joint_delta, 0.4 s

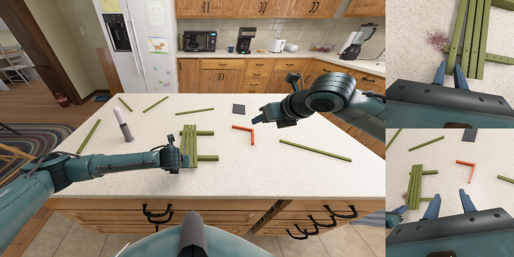R joints 69 64 -54 125 63 -81 -135, 491 -248 261, 64 11 -76, 17 -98 1, 45. L joints 62 29 -87 112 32 -84 -99, 468 63 41, 53 -2 -85, -4 -100 0, 21. Torso joints 347. Base. Head 0 39. Camera 115 0 527, 78 0 -63, 0 -100 0

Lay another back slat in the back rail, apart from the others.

L513502514519517470510500 B500500500
